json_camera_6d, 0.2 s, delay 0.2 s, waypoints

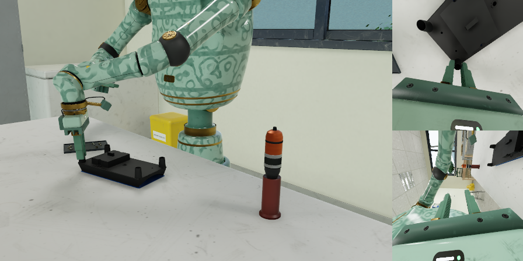R -268 -173 1272, 66 19 -73, -20 98 8, 34. L -328 66 1086, 4 96 29, 10 29 -95, 17. Base. Camera 395, 0 -97 -25
{"right": {"position": [-0.268, -0.173, 1.272], "rotation": [-0.724, -0.096, -0.683, -0.202, 0.976, 0.076], "gripper": 0.034}, "left": {"position": [-0.328, 0.066, 1.086], "rotation": [0.994, -0.071, 0.079, 0.097, 0.287, -0.953], "gripper": 0.017}, "base": [0.000, 0.000, 0.000]}

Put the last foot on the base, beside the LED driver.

{"right": {"position": [-0.268, -0.173, 1.271], "rotation": [-0.725, -0.101, -0.682, -0.208, 0.975, 0.076], "gripper": 0.034}, "left": {"position": [-0.328, 0.066, 1.086], "rotation": [0.995, -0.062, 0.082, 0.097, 0.292, -0.951], "gripper": 0.030}, "base": [0.000, 0.000, 0.000]}
